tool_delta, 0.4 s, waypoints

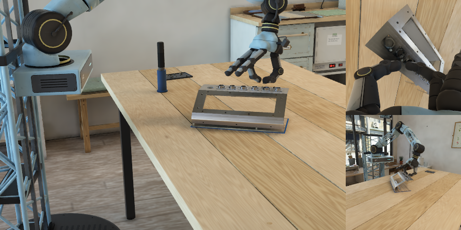R 298 447 1743, -18 94 -28, -86 -29 -41, 9, tips 0 -17 158, 30 125 157, 0 15 160, -30 125 157. Camera 579, -1 31 95, 100 3 0

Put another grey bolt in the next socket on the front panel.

R364507463506502483501t500500500i500500500m500499500r500500500
